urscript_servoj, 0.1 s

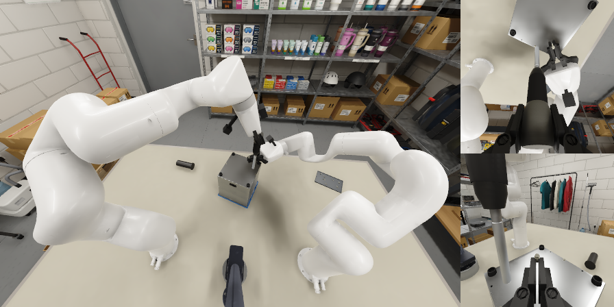R joints -50 43 67 119 47 76 -127, 419 -43 1013, -50 86 -3, 86 50 0, 2. L joints 6 -15 32 104 26 71 131, 375 -48 1188, 6 -42 -91, 99 14 0, 34. Camera -81 9 1568, 68 8 -73, 11 -99 0
servoj([-0.8774, 0.7490, 1.1767, 2.0854, 0.8165, 1.3267, -2.2127]) # right
rq_move(249) # right
servoj([0.1040, -0.2532, 0.5522, 1.8147, 0.4579, 1.2449, 2.2889]) # left
rq_move(159) # left

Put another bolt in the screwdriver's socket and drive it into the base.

servoj([-0.8639, 0.7377, 1.1989, 2.1197, 0.8495, 1.2805, -2.2282]) # right
rq_move(250) # right
servoj([0.0803, -0.2448, 0.4975, 1.7142, 0.4512, 1.3578, 2.2604]) # left
rq_move(198) # left
